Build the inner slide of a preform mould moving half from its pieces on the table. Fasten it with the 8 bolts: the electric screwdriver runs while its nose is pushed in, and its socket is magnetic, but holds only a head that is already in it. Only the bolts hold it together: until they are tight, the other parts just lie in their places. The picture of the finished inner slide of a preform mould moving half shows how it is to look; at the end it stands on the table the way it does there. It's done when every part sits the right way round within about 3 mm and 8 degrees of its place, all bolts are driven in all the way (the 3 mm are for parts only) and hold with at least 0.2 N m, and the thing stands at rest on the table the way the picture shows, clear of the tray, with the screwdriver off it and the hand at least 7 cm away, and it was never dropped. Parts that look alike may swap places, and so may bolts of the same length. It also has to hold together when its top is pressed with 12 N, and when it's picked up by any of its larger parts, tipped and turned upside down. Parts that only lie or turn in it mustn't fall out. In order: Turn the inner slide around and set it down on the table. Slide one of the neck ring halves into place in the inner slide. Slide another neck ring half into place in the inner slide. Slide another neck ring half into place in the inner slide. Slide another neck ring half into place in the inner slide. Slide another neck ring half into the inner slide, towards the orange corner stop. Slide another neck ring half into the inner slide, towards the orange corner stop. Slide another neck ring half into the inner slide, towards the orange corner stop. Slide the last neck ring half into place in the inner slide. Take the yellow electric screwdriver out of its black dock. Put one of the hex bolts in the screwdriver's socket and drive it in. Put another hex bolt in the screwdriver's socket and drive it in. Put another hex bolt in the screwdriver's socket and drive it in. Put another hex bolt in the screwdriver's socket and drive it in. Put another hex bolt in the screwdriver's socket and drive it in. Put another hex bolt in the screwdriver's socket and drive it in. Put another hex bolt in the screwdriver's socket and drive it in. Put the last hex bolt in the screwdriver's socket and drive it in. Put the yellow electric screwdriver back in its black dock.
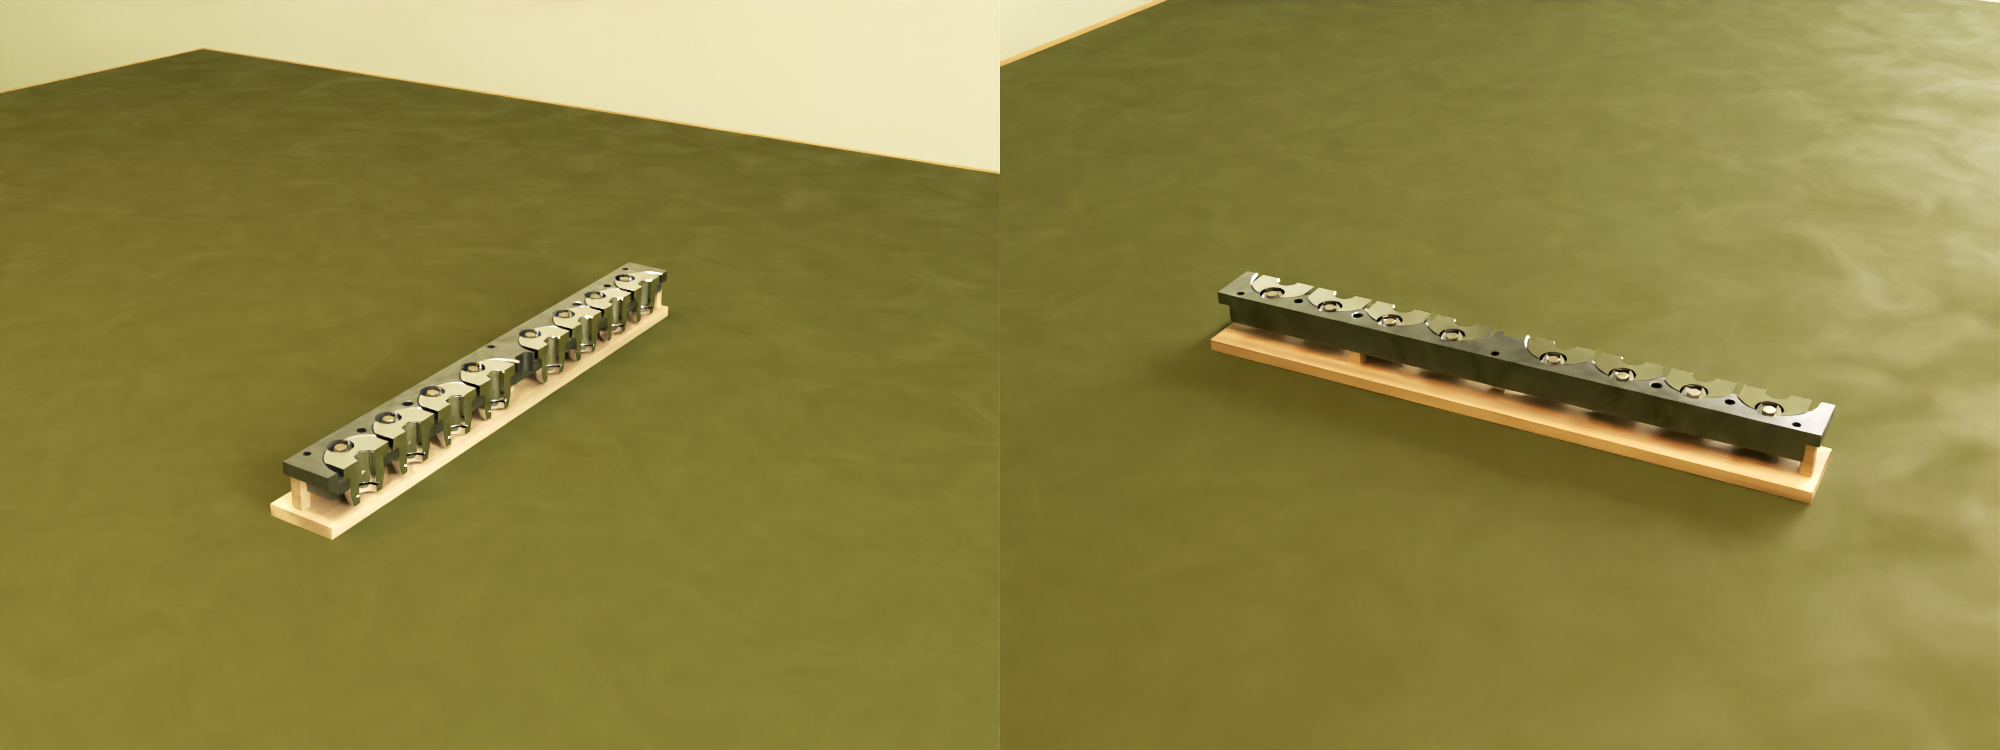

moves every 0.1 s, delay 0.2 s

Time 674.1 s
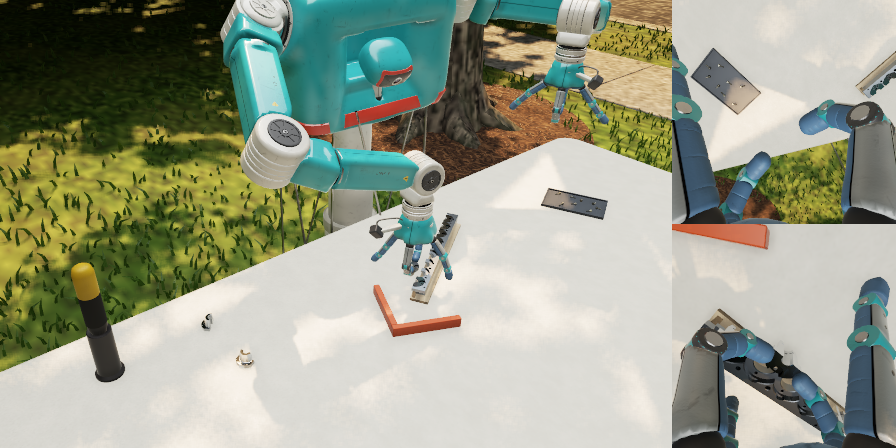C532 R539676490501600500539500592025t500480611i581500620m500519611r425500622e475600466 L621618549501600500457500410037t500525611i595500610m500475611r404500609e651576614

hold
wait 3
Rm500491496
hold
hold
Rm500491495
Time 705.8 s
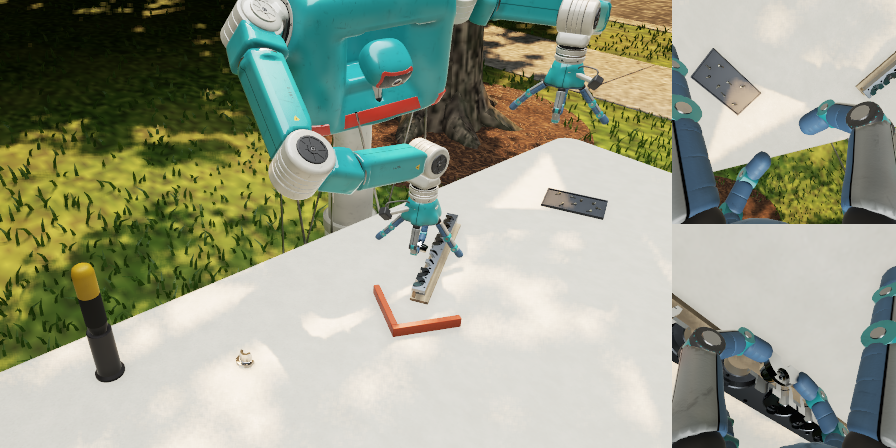C532 R546679512501600500538500592028t500478611i591500613m500520611r411500615e486610475 L621618549501600500457500410037t500525611i595500610m500475611r404500609e651576614

hold
hold
Rt500502499
Rm500497499
hold
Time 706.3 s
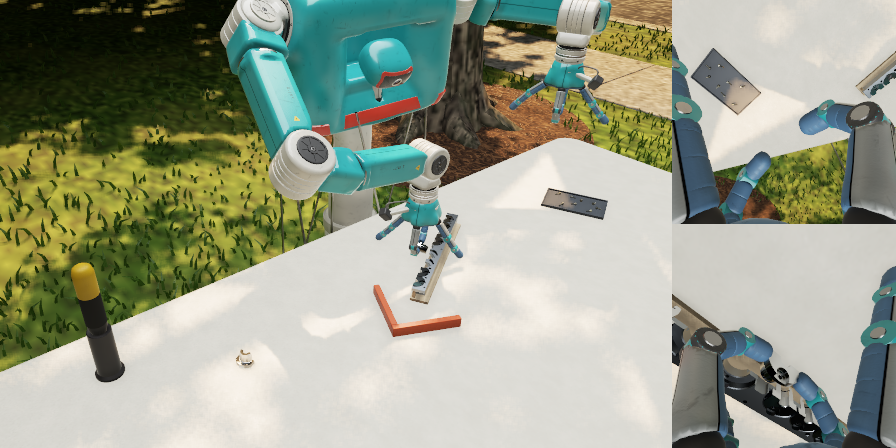C532 R546679513501600500538500592028t500479612i591500613m500520611r411500615e486610475 L621618549501600500457500410037t500525611i595500610m500475611r404500609e651576614

hold
hold
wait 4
R501500500
R503503500
R503501500
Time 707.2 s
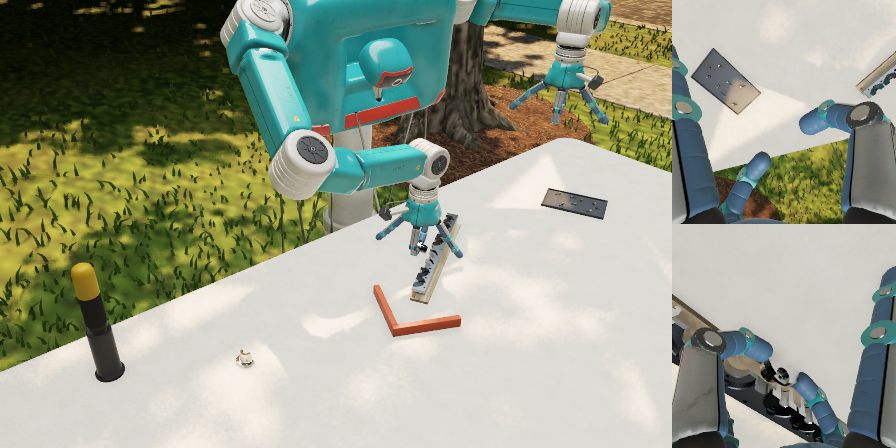C532 R546679512501600500538500592028t500479612i591500613m500520611r411500615e486610475 L621618549501600500457500410037t500525611i595500610m500475611r404500609e651576614

R502496499
R502493499
R502492500t500502498
R503492501m500498499
R503492500
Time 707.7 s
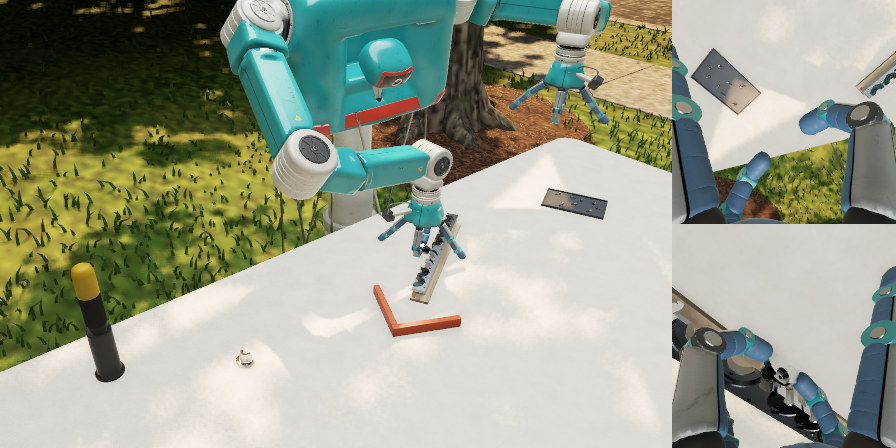C532 R548678512501600500538500592028t500479611i591500613m500520611r411500615e487610475 L621618549501600500457500410037t500525611i595500610m500475611r404500609e651576614

R504492499t500502499
R505493499m500497499
R506495499
R506497498
R505498498
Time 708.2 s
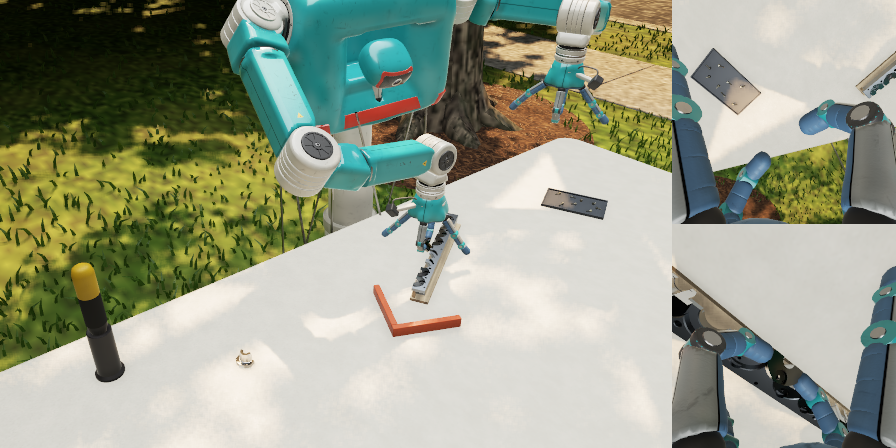C532 R550675511501600500538500592027t500479611i591500613m500520611r411500615e489608475 L621618549501600500457500410037t500525611i595500610m500475611r404500609e651576614

R505500498
hold
R501499500
R497499502
R492499504
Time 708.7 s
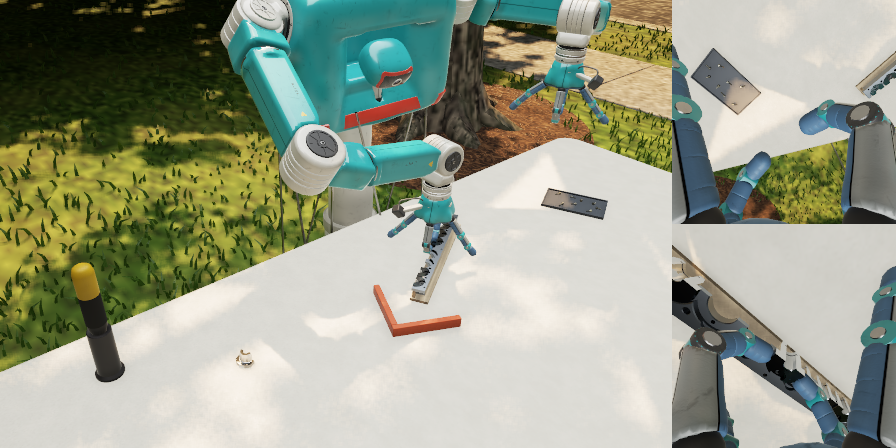C532 R552676510501600500538500592027t500479611i591500613m500519611r411500615e490608476 L621618549501600500457500410037t500525611i595500610m500475611r404500609e651576614

R489501504
R490503503
R494505502
R498505502
R499503501
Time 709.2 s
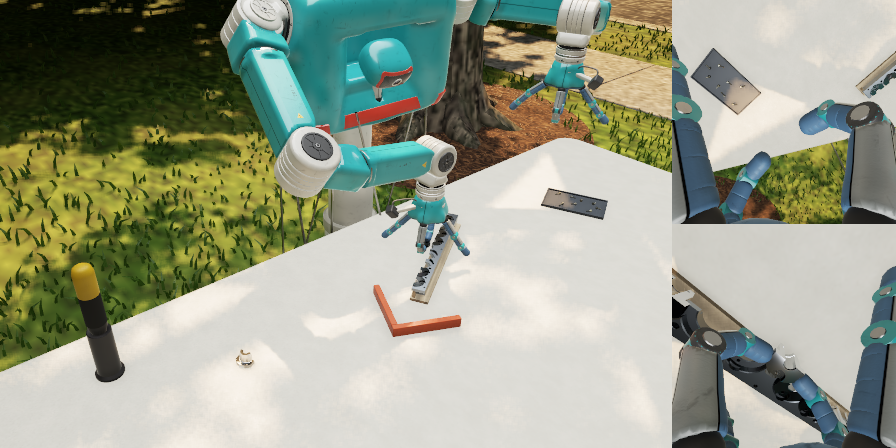C532 R548677512501600500538500592027t500479611i591500613m500519611r411500615e487610475 L621618549501600500457500410037t500525611i595500610m500475611r404500609e651576614

hold
hold
hold
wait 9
R500500501
R500502501t500501500
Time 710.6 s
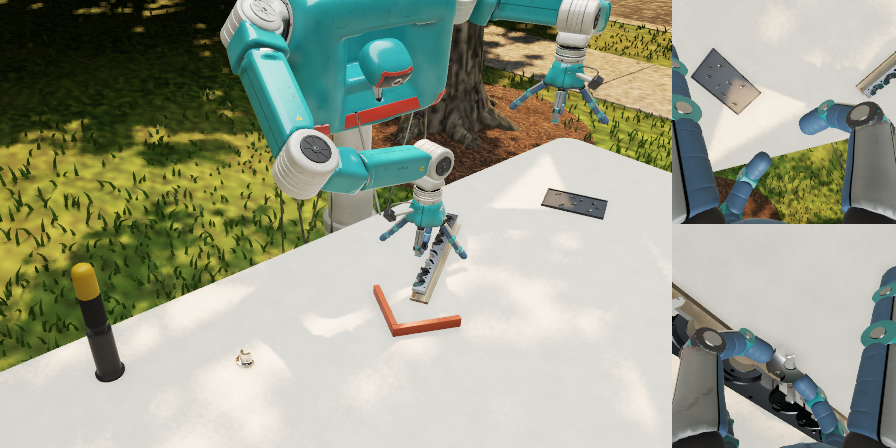C532 R548679512501600500538500592027t500479611i591500613m500519611r411500615e487610476 L621618549501600500457500410037t500525611i595500610m500475611r404500609e651576614

R500503500
R500502500t500502500
R501501500t500502499
Rm500497499
R501499500
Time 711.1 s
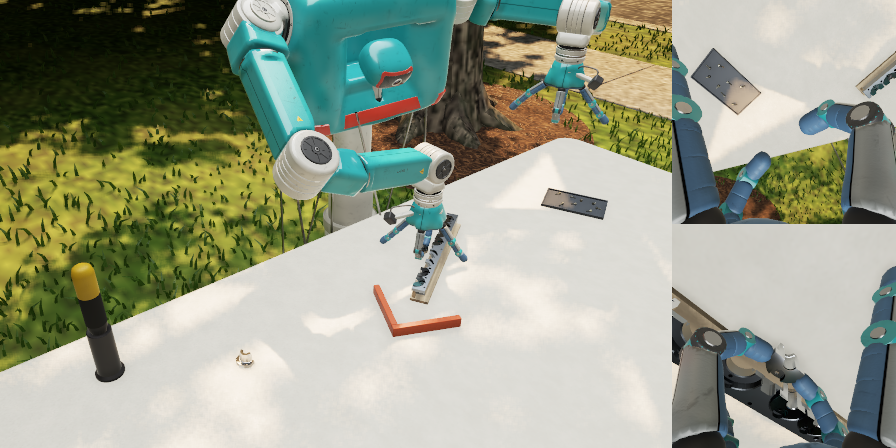C532 R549681512501600500538500592027t500479611i591500613m500519611r411500615e488611476 L621618549501600500457500410037t500525611i595500610m500475611r404500609e651576614

Rr497500497
Rt500501500m500499500r499500499
Rt500499500m500501500r499500500
Rt500498500m500502500
Rt500497500m500503500r499500499
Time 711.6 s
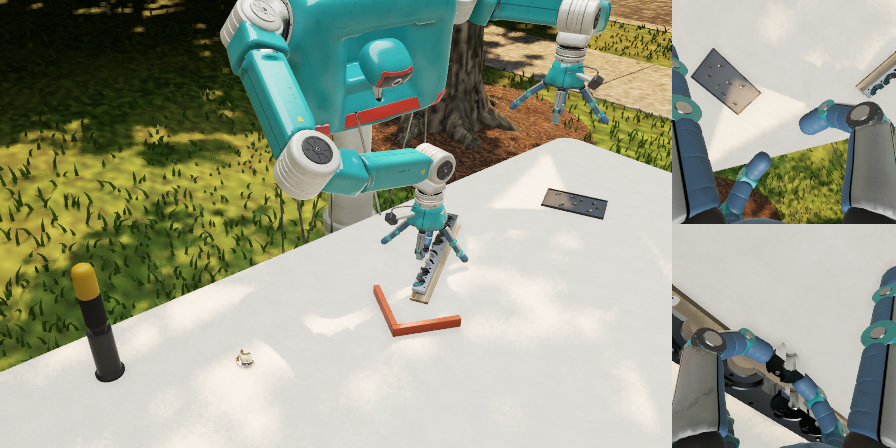C532 R549681512501600500538500592027t500479611i591500613m500520611r412500616e488611476 L621618549501600500457500410037t500525611i595500610m500475611r404500609e651576614

Rt500496500m500504500
Rt500498500r500500501
Ri503500498r496500497
Ri504500497r494500496
R499497501i504500496m500501500
R498495501i503500497
